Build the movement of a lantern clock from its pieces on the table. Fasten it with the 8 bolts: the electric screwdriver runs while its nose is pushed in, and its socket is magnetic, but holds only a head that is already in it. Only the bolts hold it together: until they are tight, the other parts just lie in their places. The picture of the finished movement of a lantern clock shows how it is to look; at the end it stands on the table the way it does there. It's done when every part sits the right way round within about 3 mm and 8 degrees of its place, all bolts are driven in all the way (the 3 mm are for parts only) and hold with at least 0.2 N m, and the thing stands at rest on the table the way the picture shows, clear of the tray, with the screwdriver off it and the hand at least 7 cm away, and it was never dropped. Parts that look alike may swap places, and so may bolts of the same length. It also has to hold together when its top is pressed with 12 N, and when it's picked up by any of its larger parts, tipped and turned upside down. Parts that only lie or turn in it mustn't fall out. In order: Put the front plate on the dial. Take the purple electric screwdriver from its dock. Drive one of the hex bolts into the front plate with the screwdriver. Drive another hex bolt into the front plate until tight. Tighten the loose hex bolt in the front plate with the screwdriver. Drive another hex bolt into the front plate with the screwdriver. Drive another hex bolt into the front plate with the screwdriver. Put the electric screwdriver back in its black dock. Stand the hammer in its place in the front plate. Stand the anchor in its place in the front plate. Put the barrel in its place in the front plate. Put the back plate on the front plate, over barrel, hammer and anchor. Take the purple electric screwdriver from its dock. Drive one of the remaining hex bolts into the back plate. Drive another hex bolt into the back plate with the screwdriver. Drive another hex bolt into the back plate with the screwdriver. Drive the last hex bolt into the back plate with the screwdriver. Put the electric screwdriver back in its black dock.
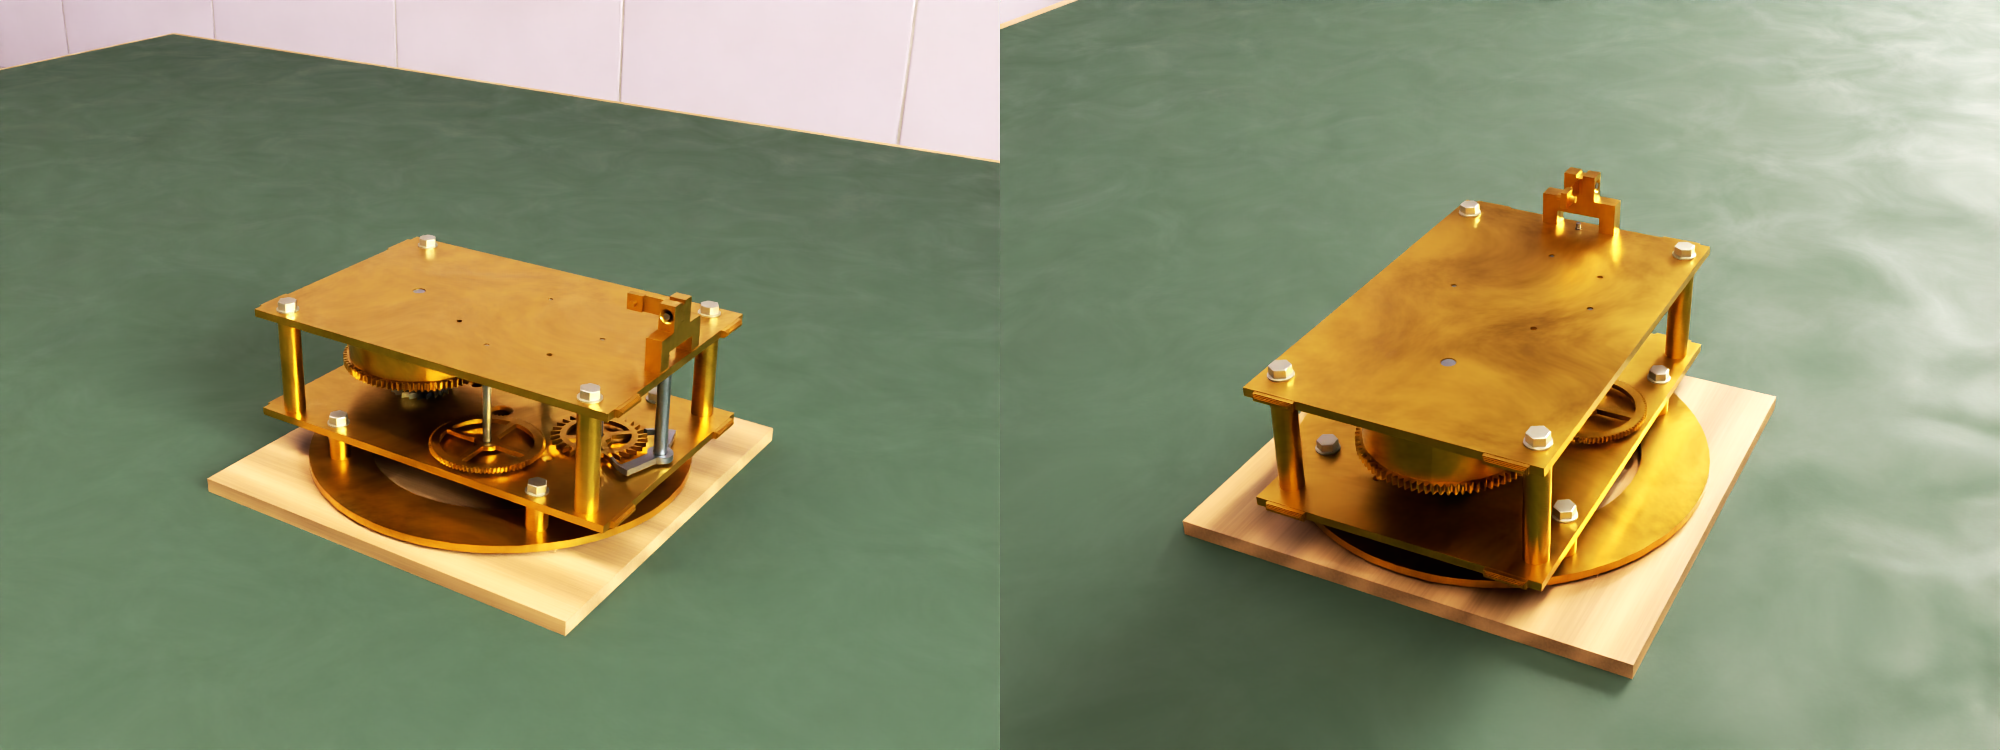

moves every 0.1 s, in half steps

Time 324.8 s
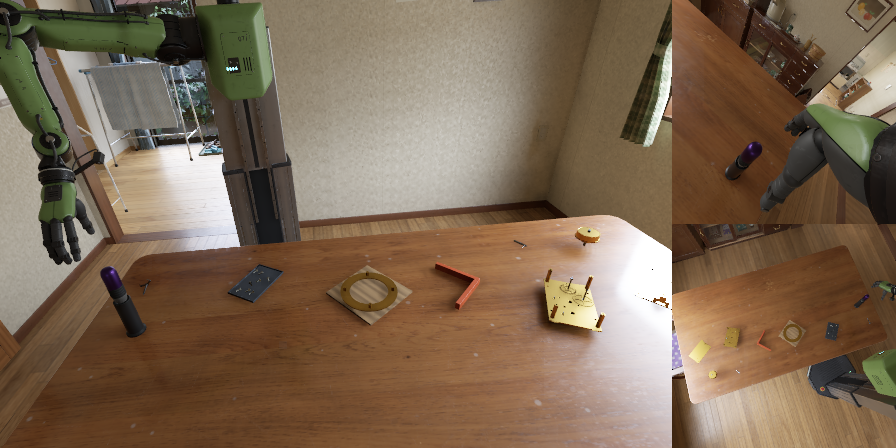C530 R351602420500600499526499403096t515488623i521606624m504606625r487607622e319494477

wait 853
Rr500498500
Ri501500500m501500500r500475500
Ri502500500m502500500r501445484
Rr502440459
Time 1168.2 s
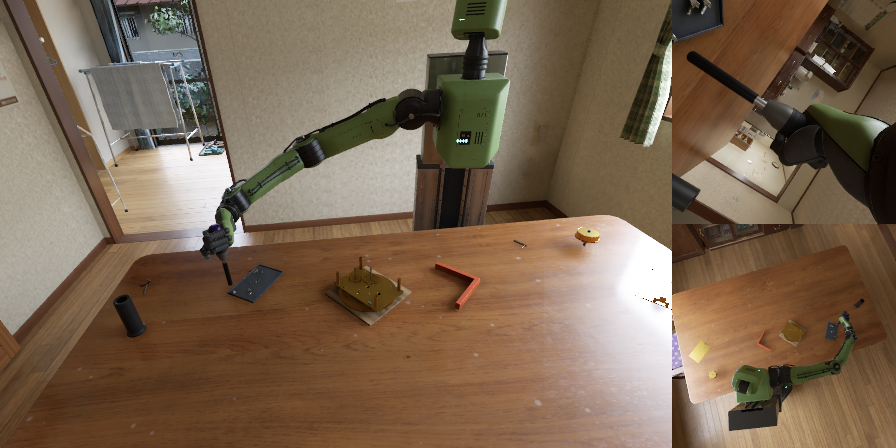C530 R405622435432505427574504432000t535564603i520537569m505536568r490533562e475592527

hold
hold
hold
hold
Ri502509488r500510492
hold
hold
Rm500507490
hold
hold
hold
hold
hold
Ri501509488m501508490
hold
Rr499510492
hold
hold
Rm500508490
hold
hold
Rm499508490
Rr498510492
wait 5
Rr499510492
hold
Rm500508490
Rr500510492
hold
hold
hold
R504498499
R505500497503500503500m501508490
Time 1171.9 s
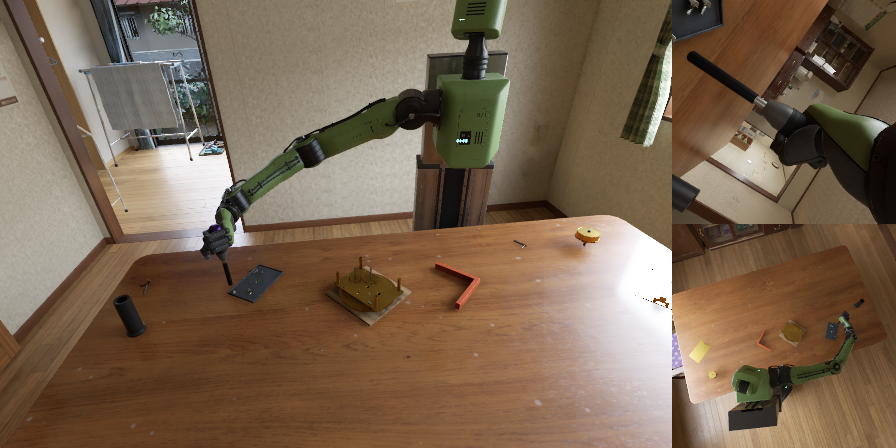C530 R405622435432504427574504432000t535564603i520537569m505536568r491533562e475592527

R509502494504500507500
R512502491505498513500
R518502489507496519500
R522502488509494527500
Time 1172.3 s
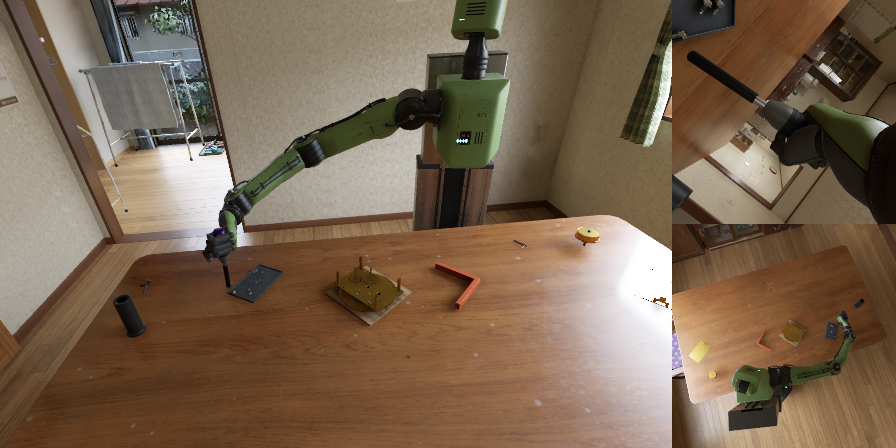C530 R408623433434499425574515434000t535564603i520537569m506536568r491533562e475592528

R526504487512494530500i501508487m500508490
R529506486512492530500
R531508486512492532500r499510491
R533512485510492532500m499508490
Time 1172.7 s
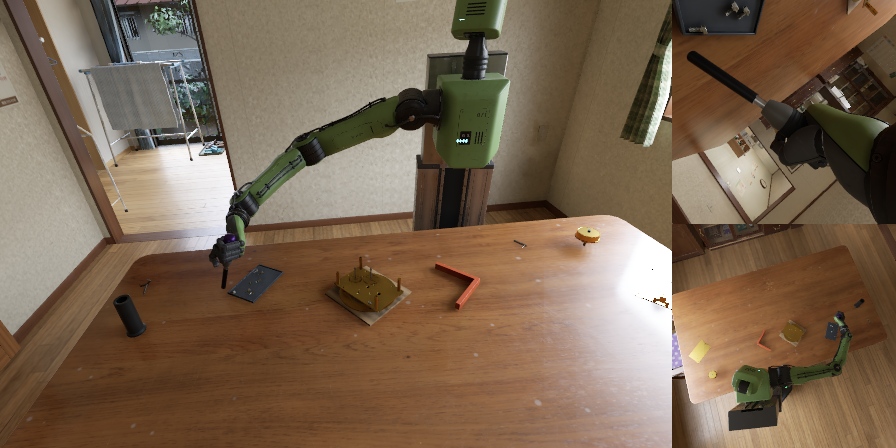C530 R414624430439490421571538440000t535564603i520537568m506536568r491533562e475591530

R534514487510492532500
R534516489512494532500
R536518489512494532500
R539520490510492532500r498511492
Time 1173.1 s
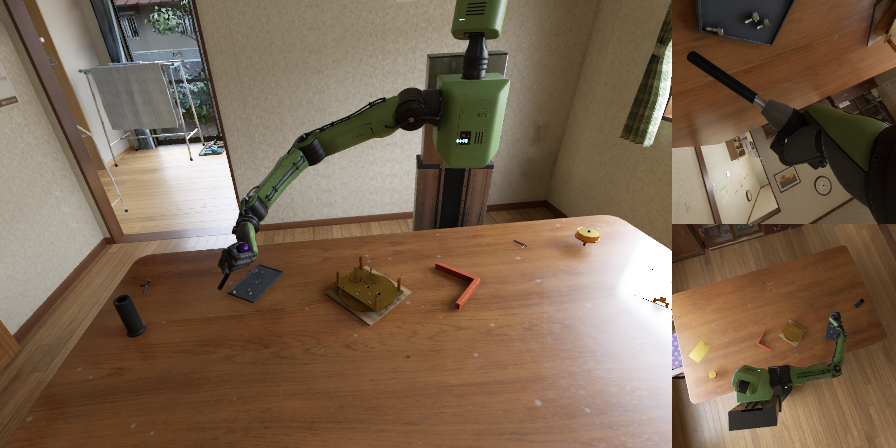C530 R421628427446482418562558447000t535564603i520537568m505536568r491533562e476592532

R541522491510492532500
R545524490510494532500i501509488
R547524490511494534500
R547524492511494534500
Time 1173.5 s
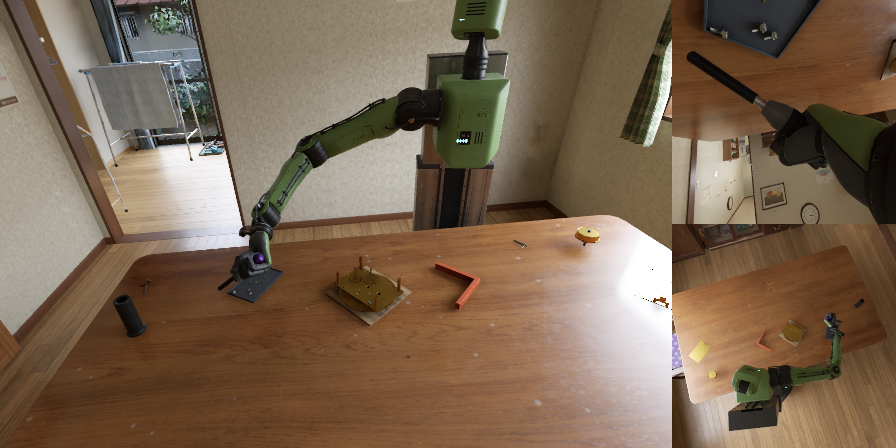C530 R431633425455475414547575454000t535564603i520537568m505536568r490533562e477595534

R550528495512494532500
R555534496512496532500m500508491
R557536498512496530500r499511492
R556536500511496526500
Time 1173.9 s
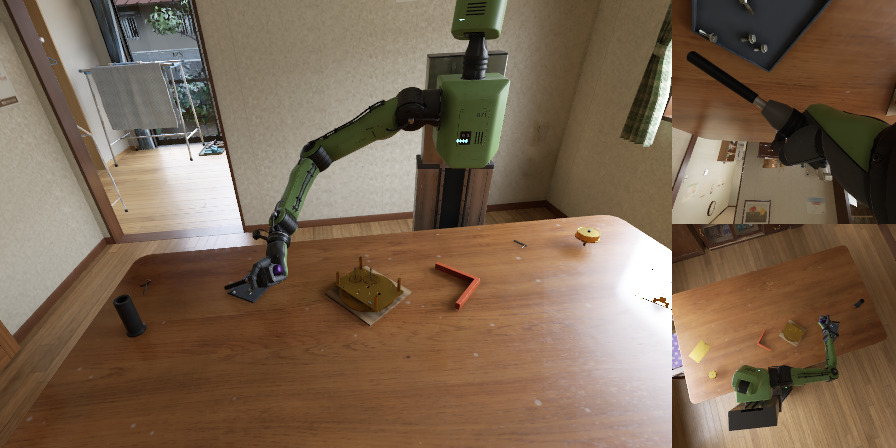C530 R442640424464473411530587461000t535564603i520537568m505536568r490533562e480600536

R552532501510498522500
R544528501508500516500m501508490
R533520502507500511500r500511492
R523512502504498507500
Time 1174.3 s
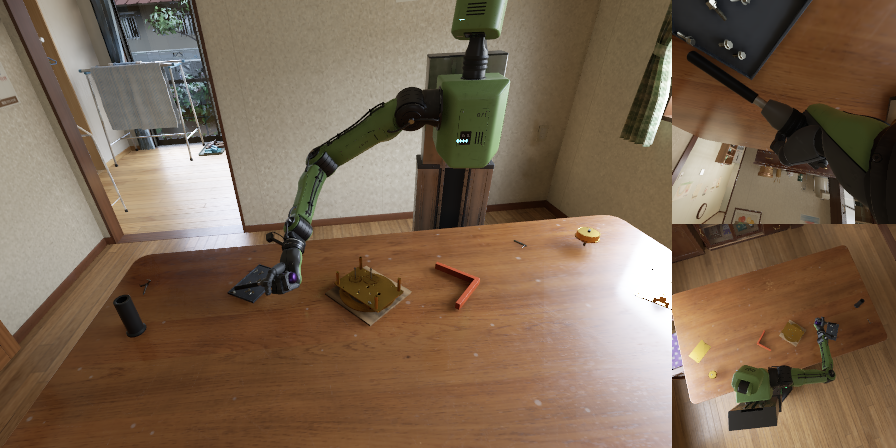C530 R451645424467473410520592465000t535564603i520537568m506536568r491533562e484606538

R513506503
R504500501502500501500
R502498501
hold
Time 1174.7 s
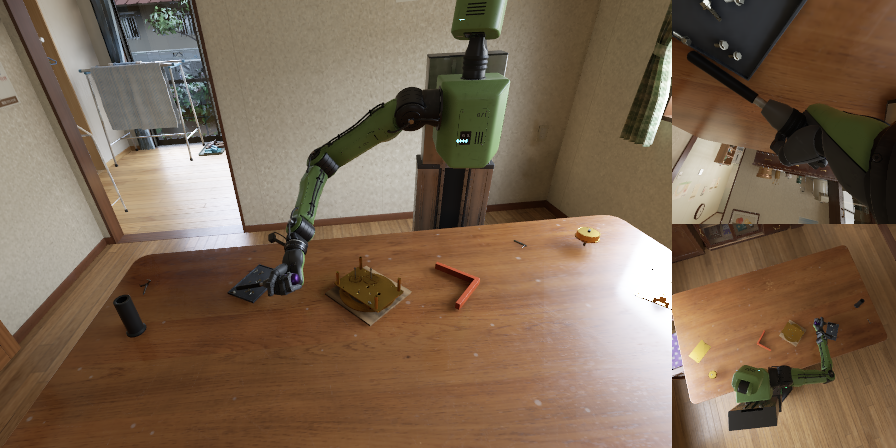C530 R452646424467473409519592466000t535564603i520537568m506536568r491533562e485608539

Rm500508490
Rr499510492
hold
Rm499508490
hold
hold
Rr498510492
hold
hold
hold
hold
hold
Rm500508490r500510492
hold
hold
Rm501508490
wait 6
Rm500507490
hold
hold
Rr499510492
Rm499508490
hold
hold
hold
Ri502509489
hold
hold
hold
Rm500508490
hold
Ri501509488
hold
hold
Rr498510492
hold
hold
Rm501508490
hold
Rr499510492
hold
hold
hold
Rm500508490r500510492
hold
hold
hold
hold
hold
Rm499508490
hold
Rr499510492
hold
hold
hold
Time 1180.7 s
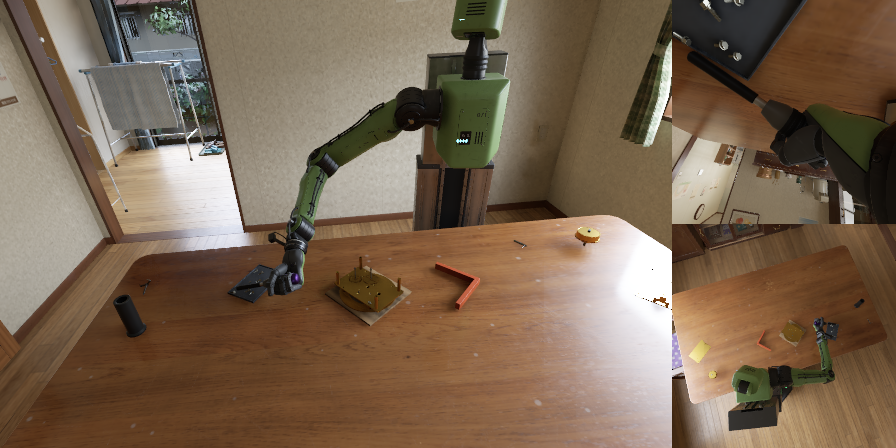C530 R452646424467473409519592466000t535564603i520537569m505536568r491533562e485607539

hold
hold
Rm500508491
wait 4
Rr498510492
hold
Ri501508487
hold
hold
Rr499510492
hold
Rm501507490
Rr500510492
hold
hold
hold
Rm500508490
hold
Ri501509488
hold
hold
Rm499508490
hold
R500502502500500502500r499510492
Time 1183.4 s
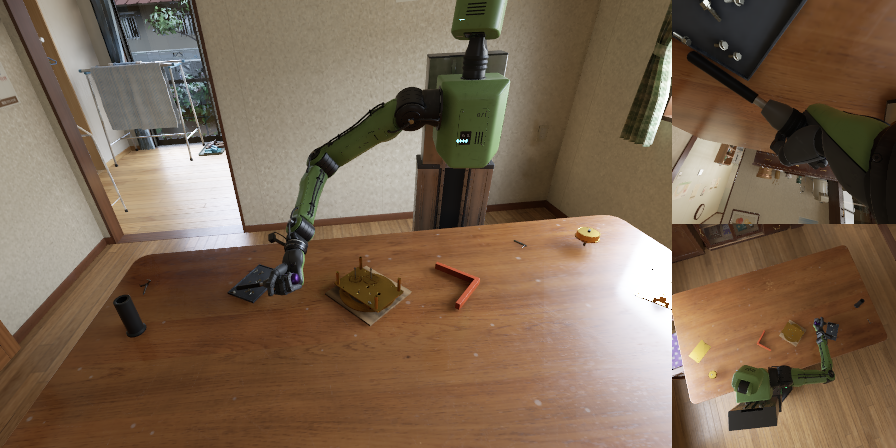C530 R452646424467473409519592466000t535564603i520537568m505536568r491533562e485607539

R499508502
R497512505498500500500
R497514505498500500500
R499514502499500502500
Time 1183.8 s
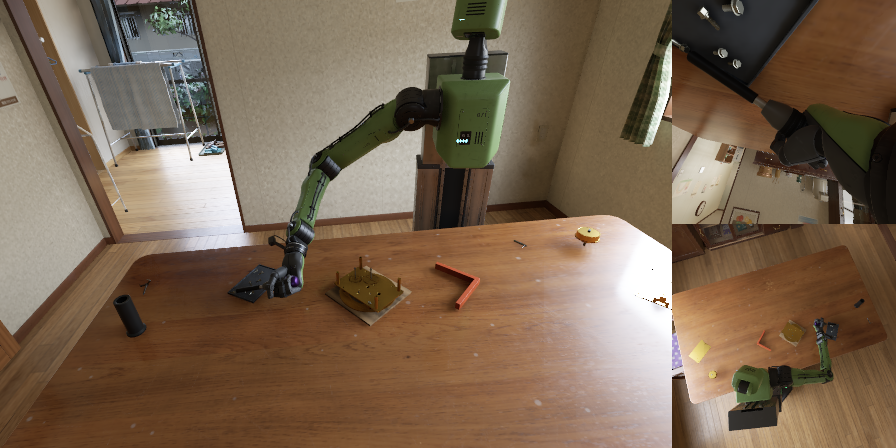C530 R451649424468471410518592464000t535564603i520537568m505536568r491533562e486610538

R500512502
R500508500498500500500m500508490
R498502500
R496500501
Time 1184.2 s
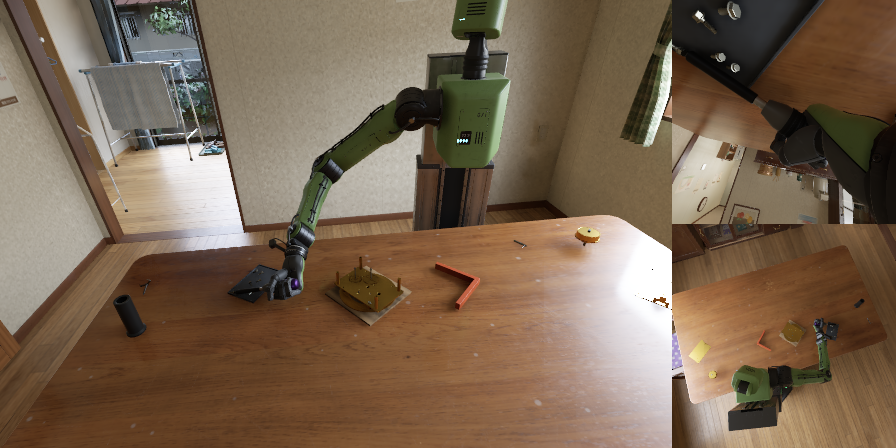C530 R451650424468470410517591463000t535564603i520537568m505536568r491533562e488613538

R492498502
R492498502t499503499
R492496502
R492496502
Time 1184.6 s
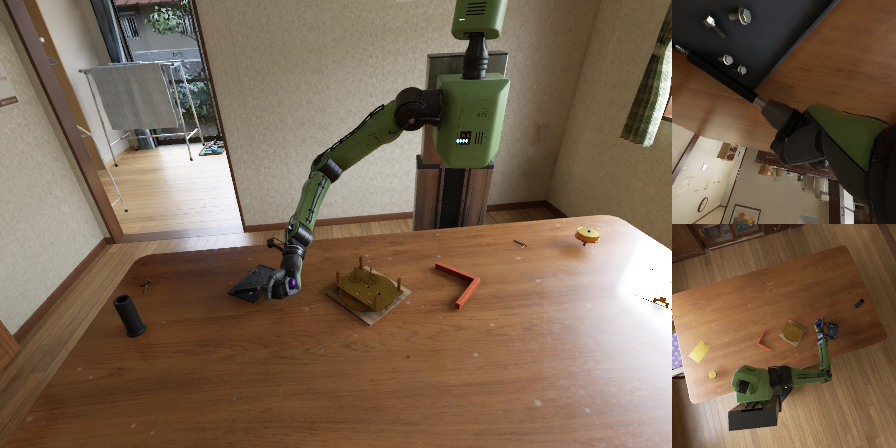C530 R449650425468470410517591463000t535564603i520537568m505536568r491533562e488612538

R493498504t499502499m501508491
R492498502
R494498501
R494498501
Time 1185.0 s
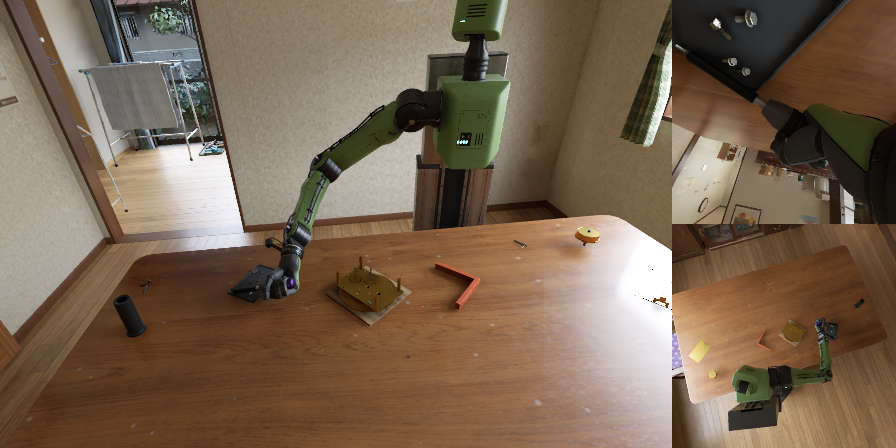C530 R448650425467470410518591463000t535564603i520537568m506536568r491533562e487612538

R495498503500500500500r499510491
R495498503
hold
hold
Rm500508490
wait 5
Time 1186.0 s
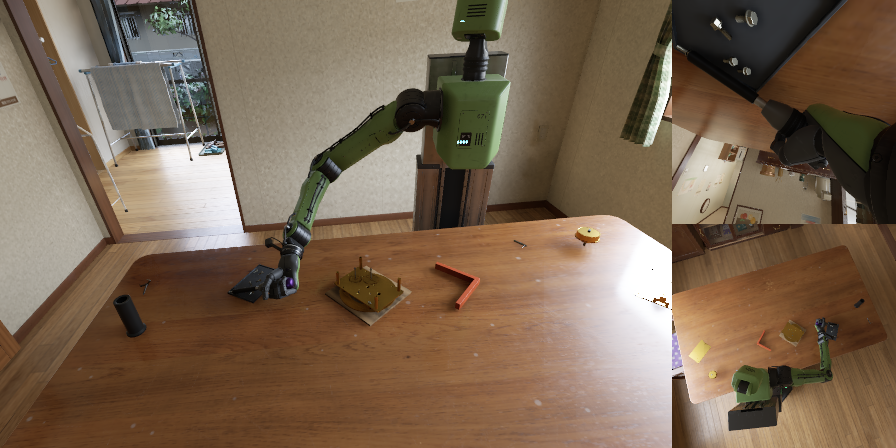C530 R447650425466470411518591463000t535564603i520537568m505536568r491533562e487612537

hold
Rm499507490
hold
hold
hold
R497500503
Rt499503498m500508490
hold
Ri502509488
Rt499503497
Rt499504497
Rt500502499m501508490
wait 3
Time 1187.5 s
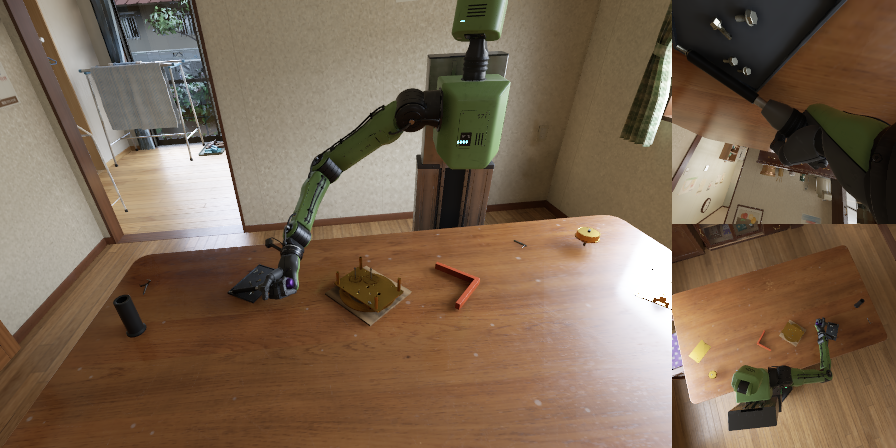C530 R447650424466470411518591463000t535564603i520537568m506536568r491533562e487612537

hold
Rt499502499
Rr499510492
hold
hold
Rm500508491
Ri501509489
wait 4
Rm499508490
hold
hold
hold
Ri501509488
Rt499503498
Rm500507490
hold
Rt499503498
Rm501508490
Rt499504498
hold
hold
Rt498504497
hold
hold
Rr500510491
hold
Rt499504498i502508488
hold
Rt500503499
Rt500501499
Rt500501499m500507490
R495498503
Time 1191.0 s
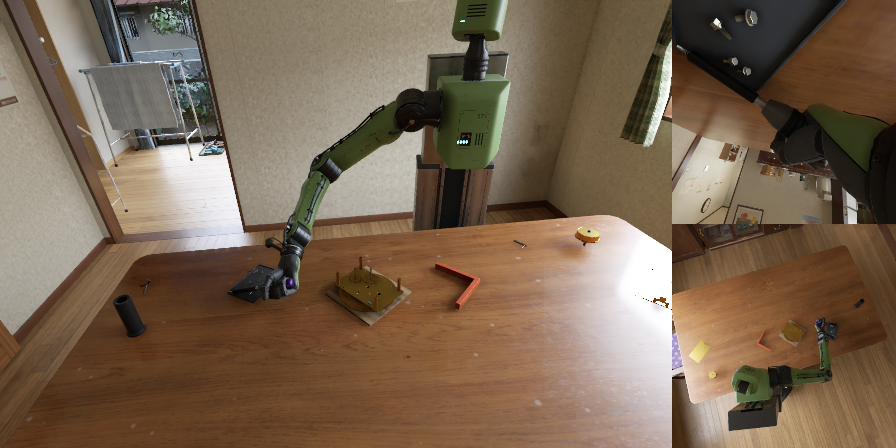C530 R447650424466470411518591463000t535564602i520537568m506536568r491533562e487612537

R491496504
R486494503m499508490
Rr499510491
hold
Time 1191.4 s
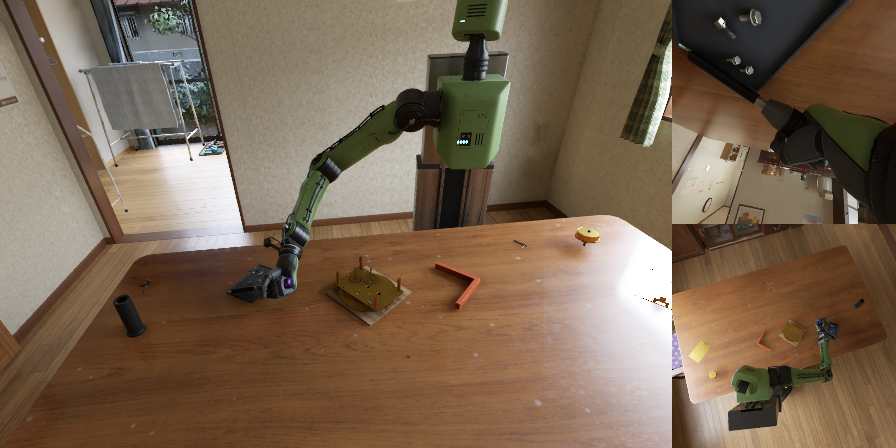C530 R446649424465470411518591462000t535564602i520537568m505536568r491533562e486612537

hold
R499498504
R507500502i501509488
R511500503502496501500m500508490r499510492
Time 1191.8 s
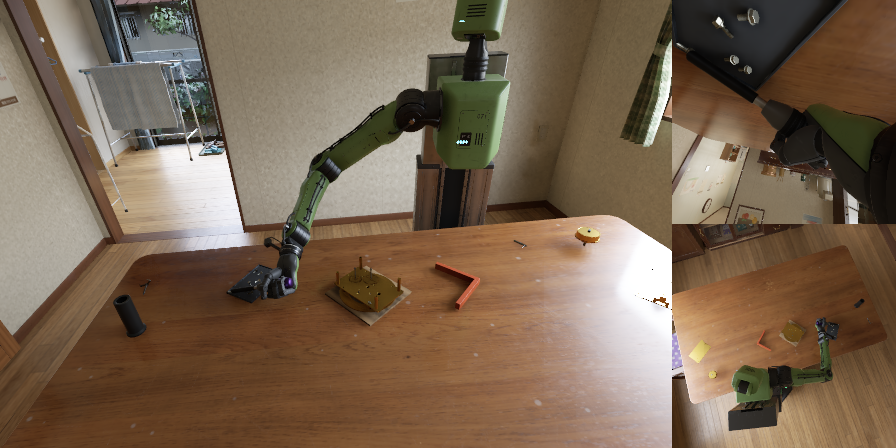C530 R447649424466470411518591463000t535564602i520537568m505536568r491533562e486611537

hold
hold
R499496502
R495496503500498502500
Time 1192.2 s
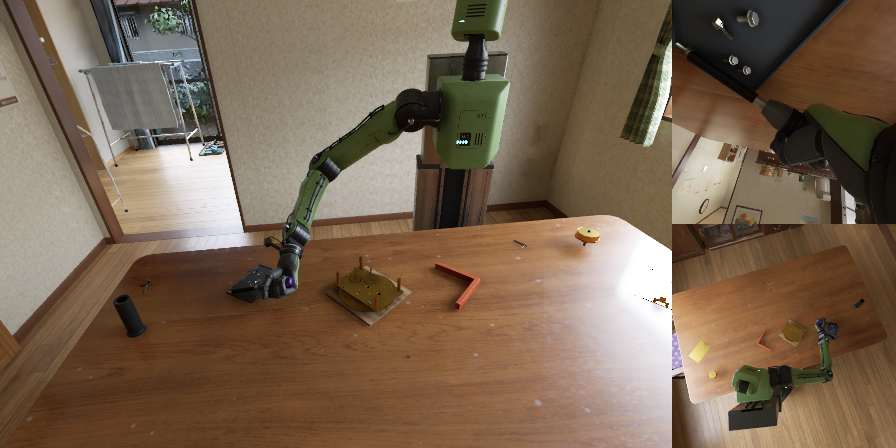C530 R447649425467470410518591463000t535564602i520537568m505536568r491533562e486611538

hold
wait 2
Rm501508490
hold
R499500502500498500500
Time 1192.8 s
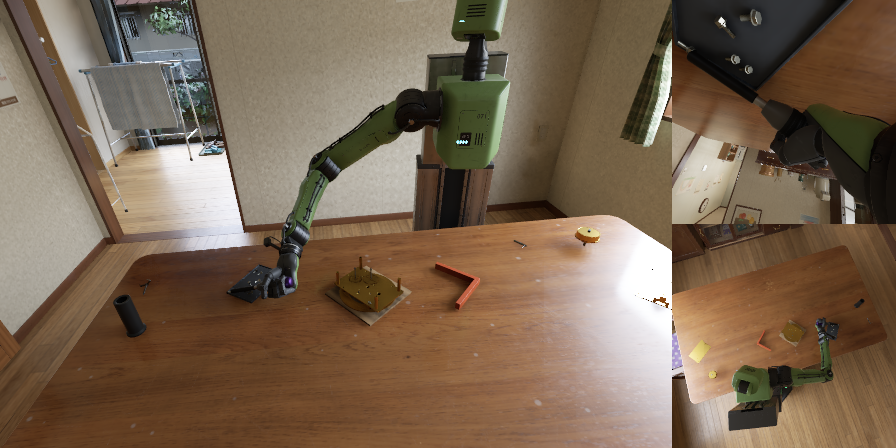C530 R447649425467470410518591463000t535564602i520537568m506536568r491533562e486611537

hold
hold
hold
hold
Rm500508491
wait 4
Ri501509488m499508490
hold
hold
hold
Rt499502499
hold
Rt499503499m500508490
hold
Rt498503498
hold
Rt499503498m501508490r498510492
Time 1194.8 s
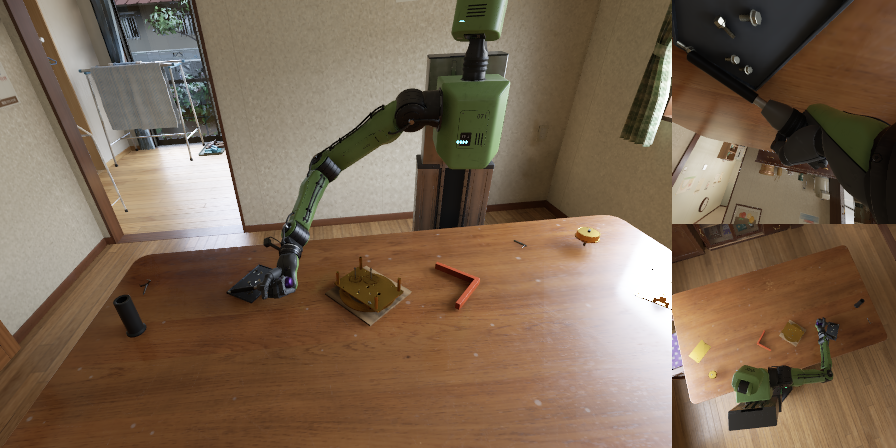C530 R447649425467470410518591463000t535564602i520537568m506536568r490533562e486611537

Rt500502499
Rt500501499
hold
Rr499510492
Rt499502499
hold
Rt499503499r500510492
hold
Rm500507490
hold
Rt499502499
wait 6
Rr499510491
Rm499508490
hold
hold
hold
Rt499502498
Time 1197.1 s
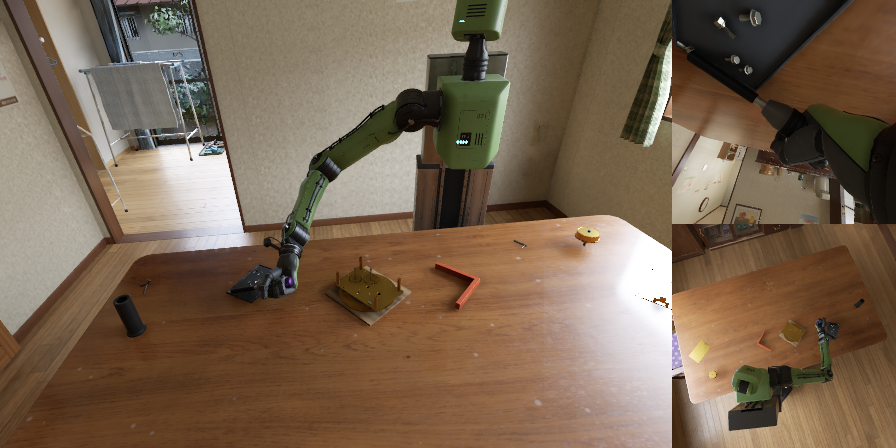C530 R447649425467470410518591463000t535564603i520537568m505536568r491533562e486611537

hold
Rt499503498i502509488m500508490
hold
hold
Rt500502499m501508490
hold
Rt499501499
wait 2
R497500503502500500500
R495500503504502499500
R493502506506504500500r499511492
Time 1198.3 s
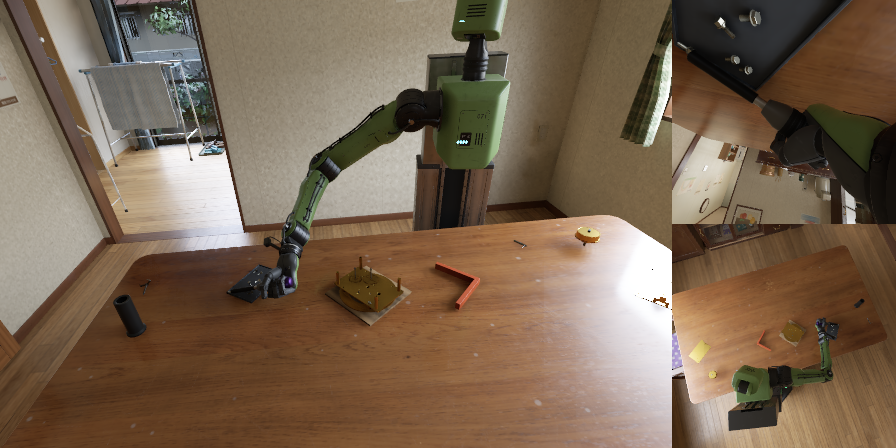C530 R447649425466471411518591463000t535564602i520537568m506536568r491533562e486611537

Rm500508490
Ri501509488
R495500503
hold
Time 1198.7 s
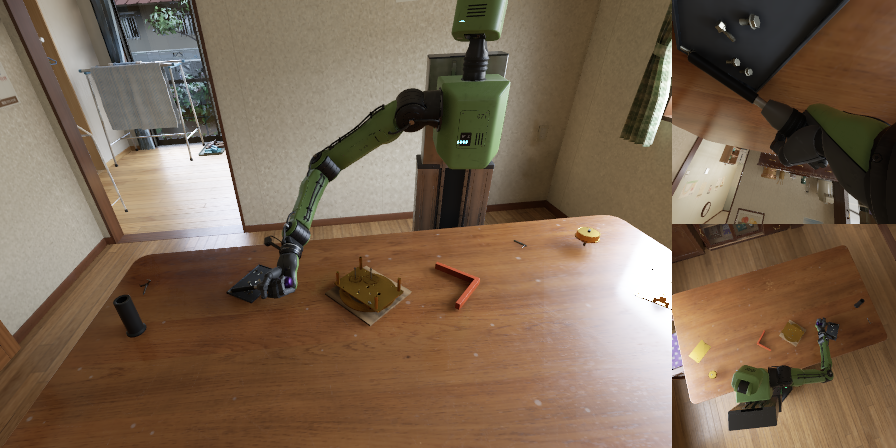C530 R446649425465472411518592464000t535564602i520537568m506536568r491533562e486610538

hold
R499500504
R505502503m499508490
R509502504504498501500
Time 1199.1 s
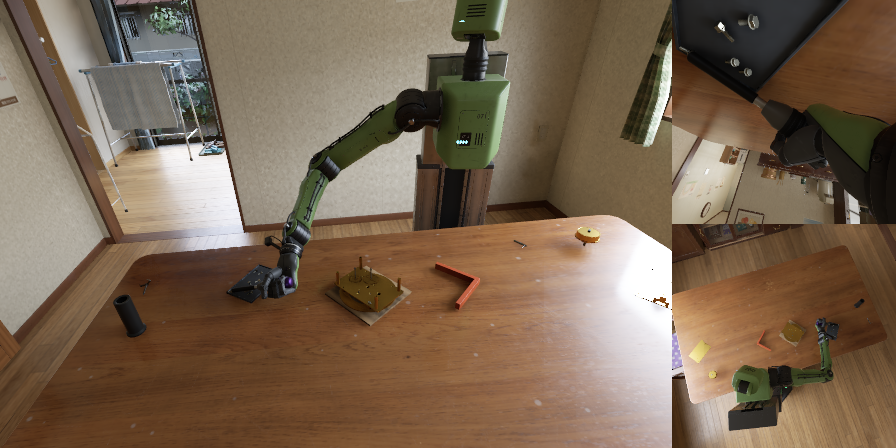C530 R447650425465472410517592465000t535564602i520537568m505536568r491533562e486610538

R509500502
R504496501
R498496500500500500500
R494496501
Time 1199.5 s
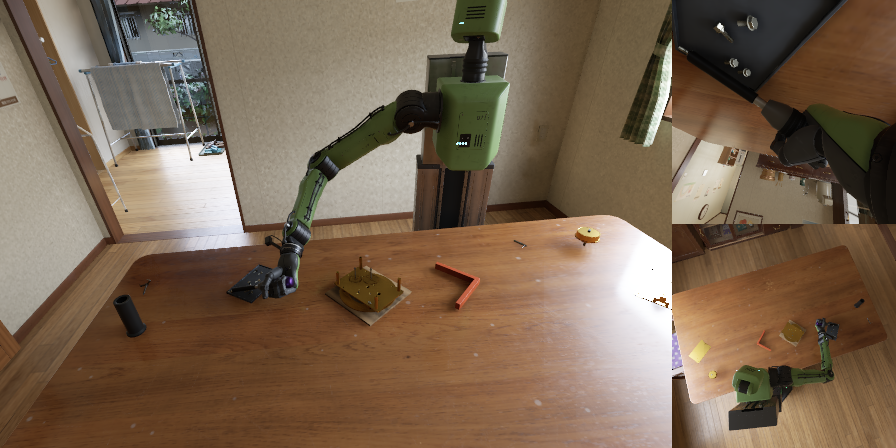C530 R447650425466473410518592465000t535564602i520537568m505536568r491533562e485610538

R497498503m500508490
hold
hold
hold
hold
Rm501508490
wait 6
Rm500508490
hold
hold
hold
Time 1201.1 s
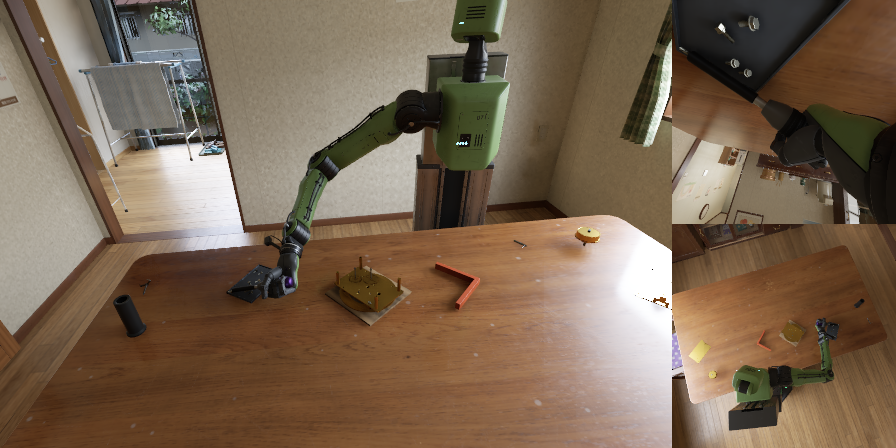C530 R447650425465473410518592465000t535564602i520537568m506536568r491533562e485610538

hold
hold
hold
hold
Rm499508490
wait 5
Rm500508490
hold
hold
hold
Ri501509489
Rm501508490
hold
hold
hold
hold
Ri501509488
hold
Rm500508490
hold
hold
Rt500502500
hold
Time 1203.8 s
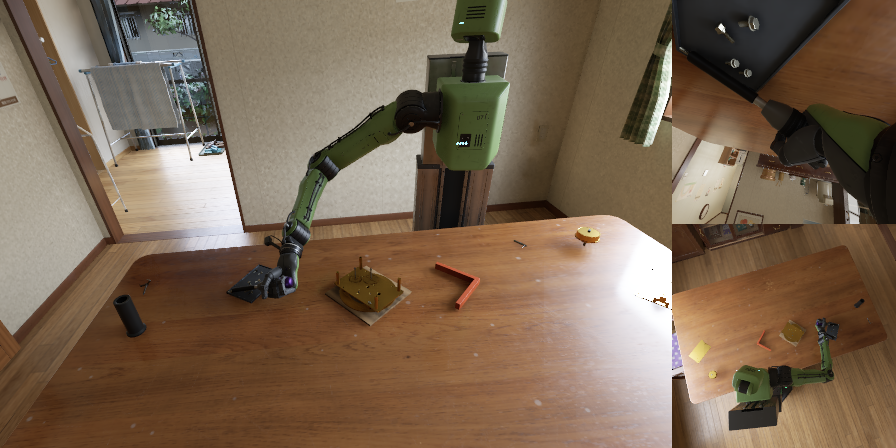C530 R447650425465473410518592465000t535564603i520538569m506536568r491533562e485610538

Rt499503499
hold
hold
Rt499502499
Rm499508490
hold
Rr498510491
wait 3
Rt500502498m500508490r499510492
hold
Rt499503498
Rt499503498m501508490r500510492
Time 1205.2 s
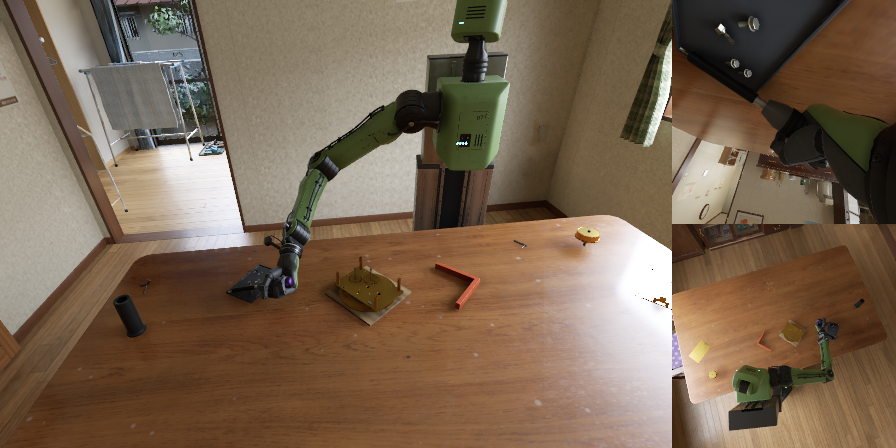C530 R447650425465473410518592465000t535564602i520538569m505536568r490533562e485610538

Ri502508488
Rt499503498
hold
Rt499501499
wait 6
R499496504502500500500m500508490
R500496506502498500500
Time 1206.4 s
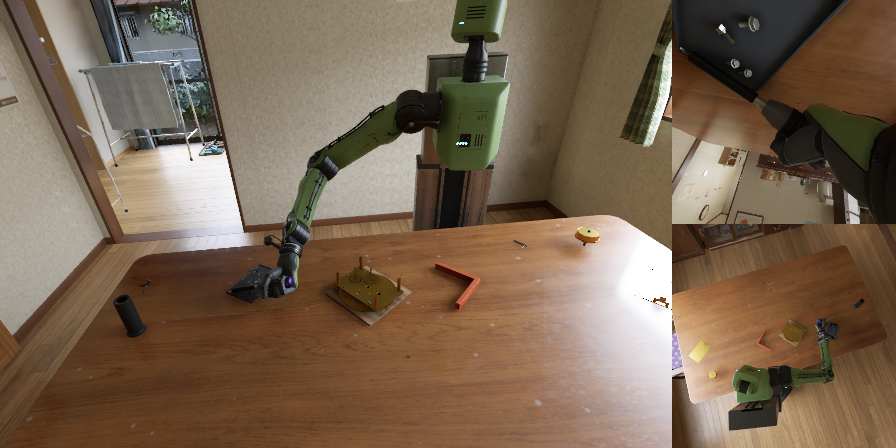C530 R447649425465474410518592466000t535564602i520537568m506536568r491533562e485610538

R500496508502498500500i501508488
hold
hold
Rm499508490
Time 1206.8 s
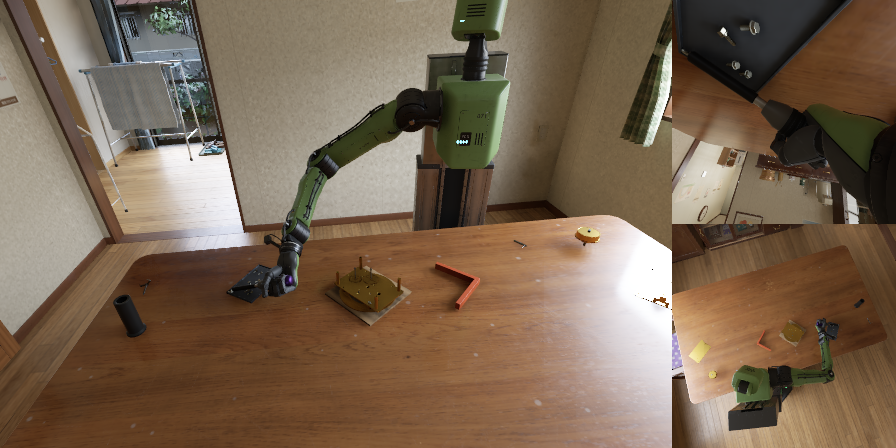C530 R447649426466474410519592466000t535564602i520537569m506536568r491533562e485608538

Rr499510492
hold
hold
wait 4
Rm500508491
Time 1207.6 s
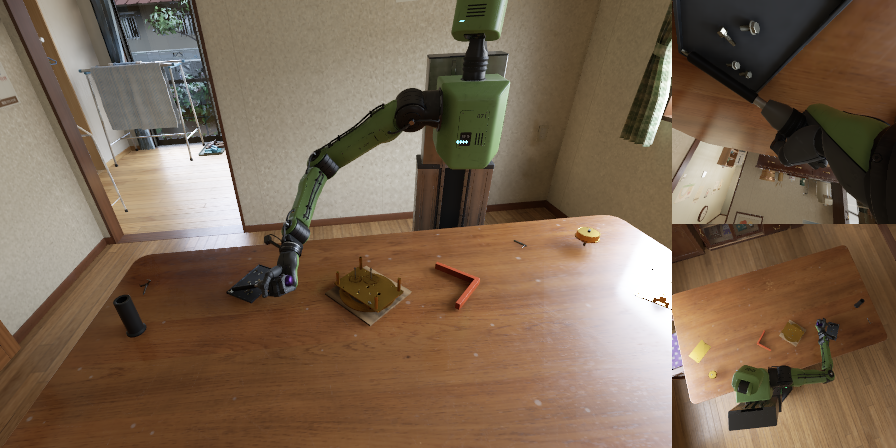C530 R447649426466474410519592466000t535564602i520537568m505536568r491533562e485608538

Ri501509488
R500500500
R502500500500498502500m501508490
R504498501
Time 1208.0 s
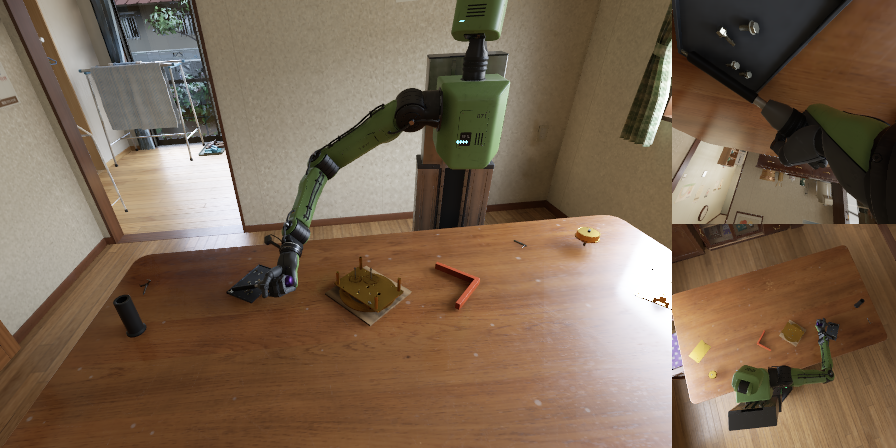C530 R447650426466473410518592466000t535564602i520537569m505536568r491533562e485609538

R506498500500496500500
R508496500500496500500
R510494499502496500500
R510490499504498501500
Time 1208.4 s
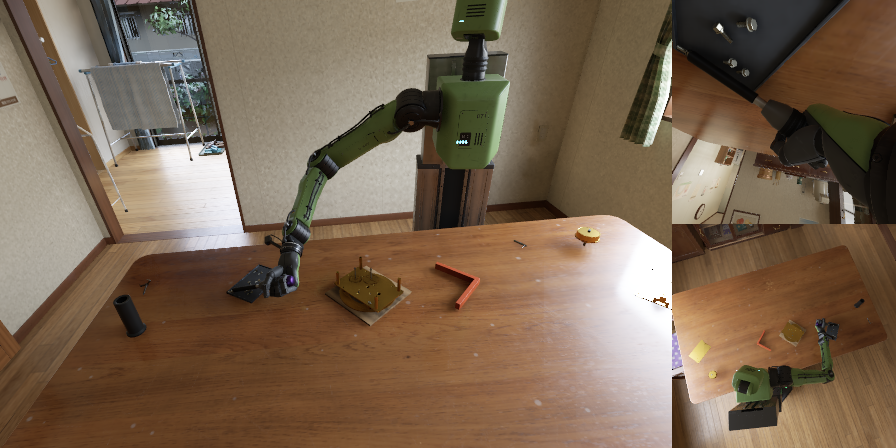C530 R448649426468473409519592466000t535564602i520537569m506536568r491533562e485608539

R510486499506498500500r498510492
R511480501506498500500
R511478503508498498500m500507490
R511476503512496497500
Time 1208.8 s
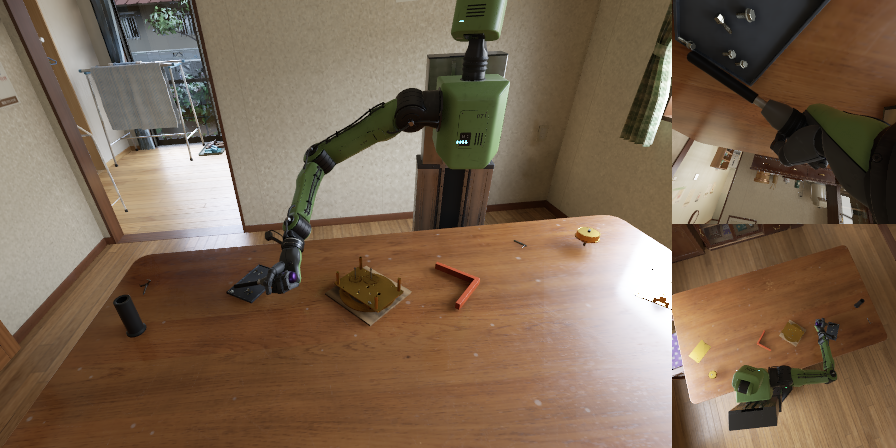C530 R450646426469477408520593470000t535564602i520537569m506536568r490533562e482603539

R509478502512496497500
R508482500508496498500r499510492
R504488501506498500500
Ri501508487
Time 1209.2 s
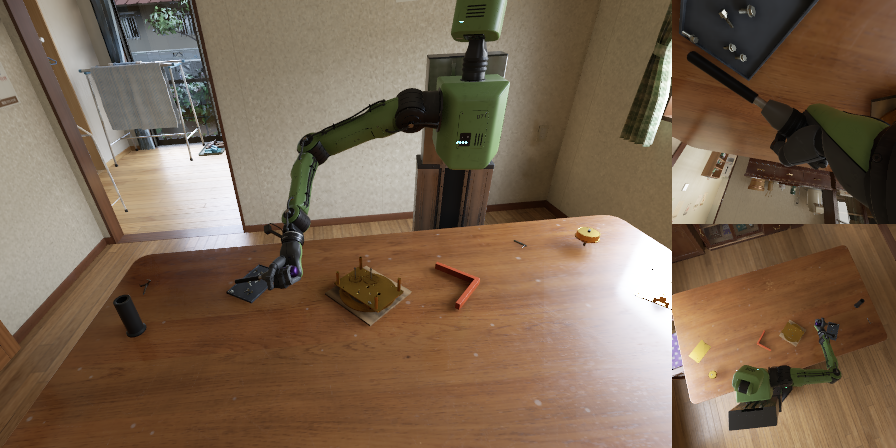C530 R452643426471483406522595476000t535564602i520537568m506536568r490533562e478595539

Rm499508490
R502498500r500510492
Rt500502500
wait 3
Rm500508490
hold
hold
Ri501509488
hold
hold
Rm501508490
Rt499502498
Rr499510491
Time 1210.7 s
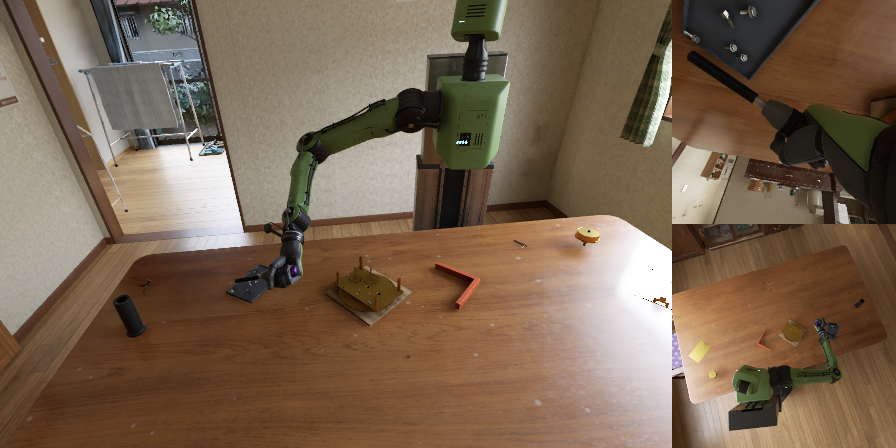C530 R452643426471483406522595477000t535564602i520537568m506536568r491533562e477594539

hold
hold
hold
hold
Rt499502499m500508490
Rt499503499
hold
Rt499502499
Rm499508490
Rr499511492
hold
hold
hold
hold
hold
Ri502509488m500508490
hold
hold
hold
hold
hold
Rm501508490
hold
hold
hold
hold
Rr498510492
Rm500508490
Ri501509488
hold
Rm499508490
hold
Rr499510492
hold
hold
hold
Rr500511492
Rm500508490
hold
hold
hold
hold
Rm501508490
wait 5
Rm500508490
hold
Rr498510491
Rm499508490
hold
hold
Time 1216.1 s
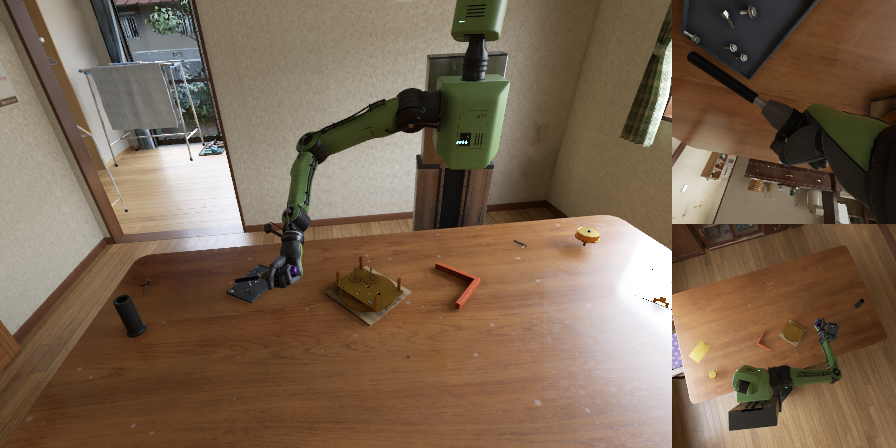C530 R452643426471483406522595477000t535564603i520537568m505536568r491533562e477594539

hold
hold
hold
hold
Rr500511492
Rm500508490
hold
hold
hold
hold
hold
Rm501508490
hold
Rr499510492
hold
hold
hold
Rm500508490
hold
hold
Rr498510492
Rm499508490
hold
hold
hold
hold
Rr499510492
hold
Rr500510492
hold
Rm500508490
hold
hold
hold
Rm501508490
hold
hold
hold
hold
hold
hold
Rm500508490
hold
hold
Rm499508490
hold
Rr499510492
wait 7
Rm500508490
hold
hold
hold
hold
hold
Rm501508490
hold
hold
Rr498510492
hold
hold
Rm500508490
hold
Rr499510492
hold
hold
Rm499508490
Rr500510492
hold
hold
hold
hold
hold
hold
Rm500508490
hold
hold
hold
Rr499510492
hold
Rm501508490
hold
hold
hold
hold
hold
Rm500507490
hold
hold
hold
Rm499508490
hold
R500498500
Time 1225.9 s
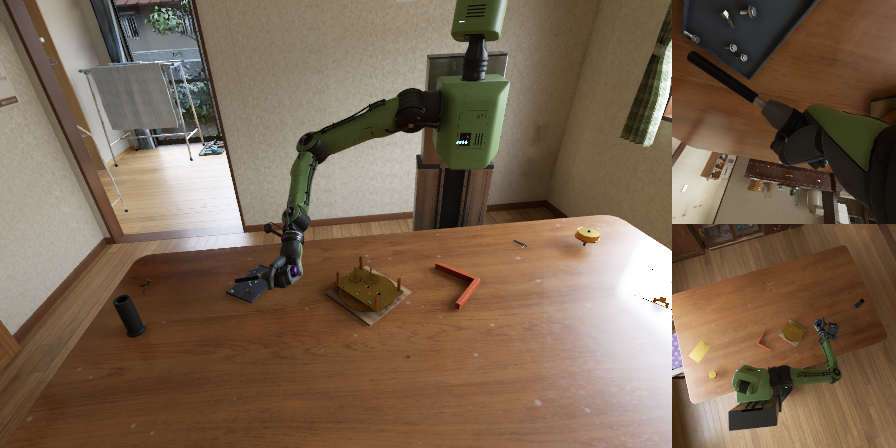C530 R452643426471483406522595477000t535564603i520537568m505536568r491533562e477594539

R498502499498502500500
R495506497494504501500
R495512497492504502500i501509488
R493516496492506502500r498510492
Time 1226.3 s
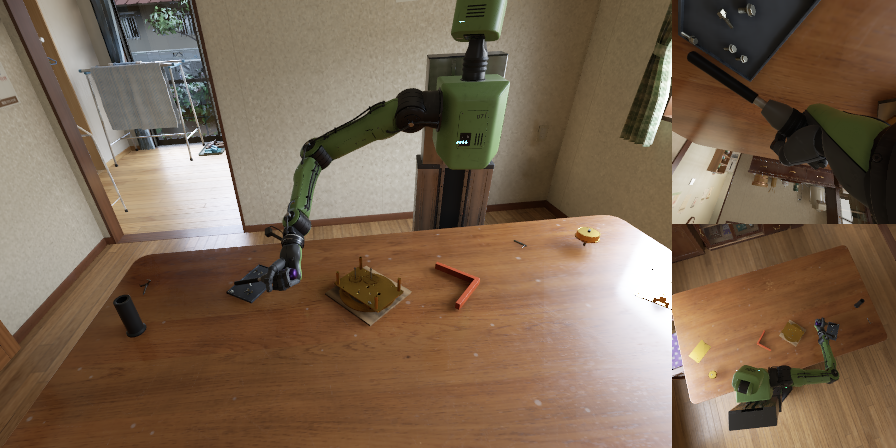C530 R451645425469478407520594471000t535564603i520537568m505536568r491533562e480600539

R493518496492506500500
R493520496492506500500
R495520495494504501500m500508490
R497516497496504501500r499510492
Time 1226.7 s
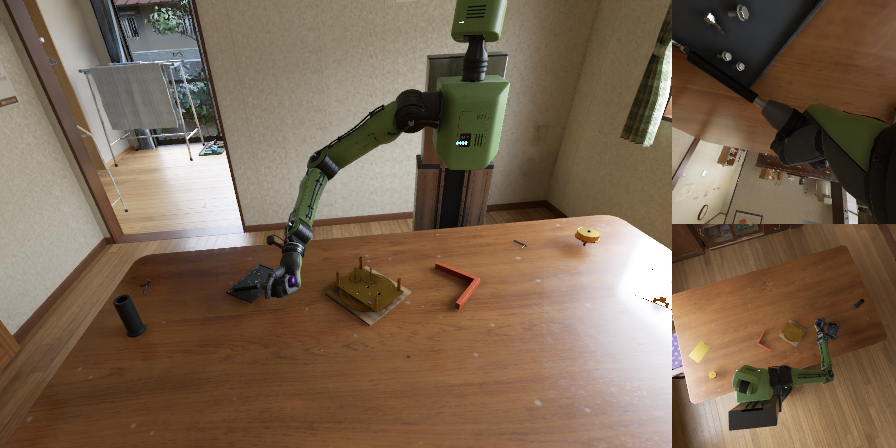C530 R449649424466473410518592465000t535564603i520537568m505536568r490533562e485609538

R500510498496502501500m501508490
R502506500
R500504502r500510492
R498502500500502500500t499503498
